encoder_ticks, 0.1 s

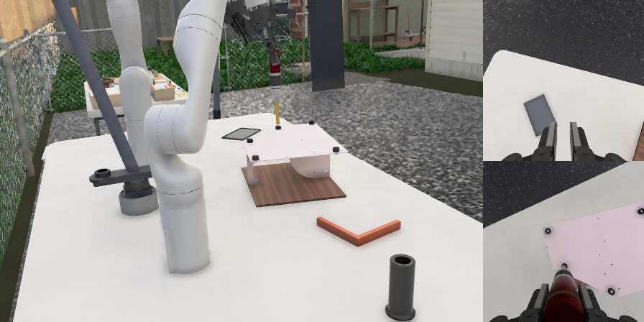R joints 55 40 -4 42 17 97 -82, 447 116 346, 21 -13 -97, -44 -90 2, 32. L joints 11 -2 27 100 1 57 0, 479 450 381, 40 11 -91, 27 -96 0, 14. Camera -79 -1207 510, 28 91 -32, 95 -31 -6
2671,2508,2004,2531,2236,3150,1120,32,2177,2031,2357,3182,2056,2695,2050,14

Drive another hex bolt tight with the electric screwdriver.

2671,2508,2004,2531,2236,3150,1120,22,2177,2031,2357,3182,2056,2695,2050,14
